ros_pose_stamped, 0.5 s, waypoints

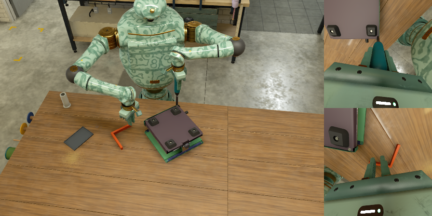R 466 -149 153, 0 1 -100, 79 -62 0, 15. L 327 120 264, 0 0 -100, -98 -22 0, 31. Base. Camera 1527 -39 1385, -68 4 -73, 9 100 -3
right_pose: {position: {x: 0.4662, y: -0.1493, z: 0.1534}, orientation: {x: -0.899, y: -0.437, z: -0.003, w: 0.003}}
right_gripper: {position: 0.0147}
left_pose: {position: {x: 0.3265, y: 0.1196, z: 0.2635}, orientation: {x: 0.782, y: -0.624, z: 0.003, w: 0.000}}
left_gripper: {position: 0.0313}
base: {forward: 0.0000, left: 0.0000, turn_left: 0.000}

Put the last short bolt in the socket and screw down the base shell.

right_pose: {position: {x: 0.4657, y: -0.1488, z: 0.1535}, orientation: {x: -0.899, y: -0.437, z: -0.003, w: 0.003}}
left_pose: {position: {x: 0.3265, y: 0.1196, z: 0.2615}, orientation: {x: 0.782, y: -0.624, z: 0.003, w: 0.000}}
left_gripper: {position: 0.0214}
base: {forward: 0.0002, left: 0.0006, turn_left: 0.000}
